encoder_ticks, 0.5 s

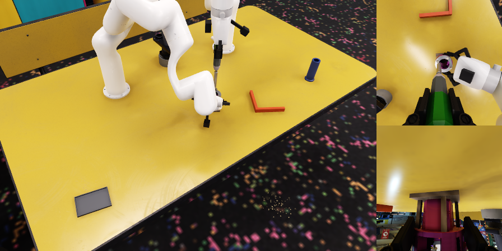R joints 35 33 -19 113 58 78 29, 417 -37 812, -53 59 -60, -74 -67 0, 72. L joints 38 -1 7 110 0 71 99, 395 -7 1041, 1 0 -100, 80 -59 1, 28. Camera 1148 -682 1674, -56 40 -73, 57 82 1
2449,2427,1837,3331,2708,2937,2380,72,2483,2035,2128,3295,2047,2853,3174,28

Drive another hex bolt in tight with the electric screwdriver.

2450,2428,1837,3333,2708,2934,2381,62,2476,2024,2127,3308,2047,2851,3292,0
